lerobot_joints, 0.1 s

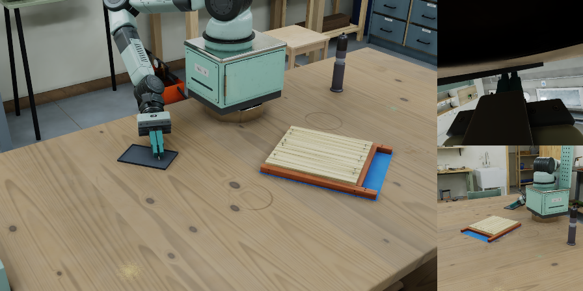R joints 149 92 37 129 -66 -17 124, 121 -364 21, 81 -35 -47, 39 92 0, 6. Camera 1258 -960 778, -71 50 -50, 58 82 0
{"j1.pos": 149.4, "j2.pos": 91.9, "j3.pos": 37.5, "j4.pos": 128.8, "j5.pos": -65.9, "j6.pos": -17.1, "j7.pos": 124.4, "grip.pos": 6}

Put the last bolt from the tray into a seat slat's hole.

{"j1.pos": 148.6, "j2.pos": 90.5, "j3.pos": 37.4, "j4.pos": 129.6, "j5.pos": -64.4, "j6.pos": -18.1, "j7.pos": 123.9, "grip.pos": 0}
